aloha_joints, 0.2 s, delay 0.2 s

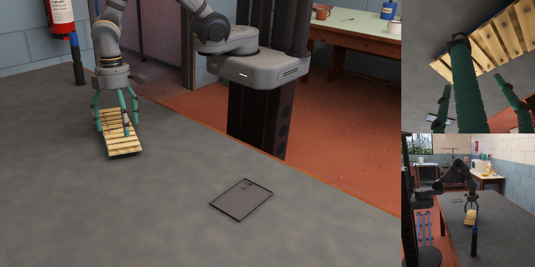R joints -1 22 35 120 13 31 -29, 535 -65 54, 5 15 -99, -31 -94 -16, 120. Torso joints 709. Base. Camera 1083 824 612, -62 -61 -49, -71 71 1
[-0.023, 0.383, 0.610, 2.095, 0.221, 0.544, -0.502, 0.94, 0.709, 0.000, 0.000, 0.000]

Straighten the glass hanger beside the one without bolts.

[-0.026, 0.386, 0.618, 2.099, 0.235, 0.527, -0.508, 0.94, 0.709, 0.000, 0.000, 0.000]
